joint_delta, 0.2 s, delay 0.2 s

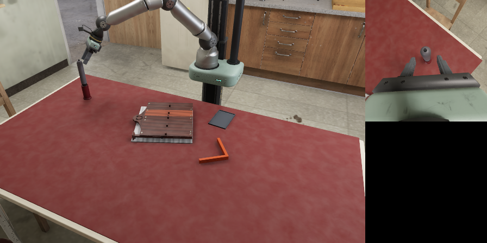R joints 36 40 -15 71 18 34 -12, 579 -527 997, 42 -40 -81, -69 -72 0, 56. Torso joints 452. Base. Camera 1690 539 1616, -75 -32 -58, -40 92 0

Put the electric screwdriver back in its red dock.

R498489498507498506501500 B500500500
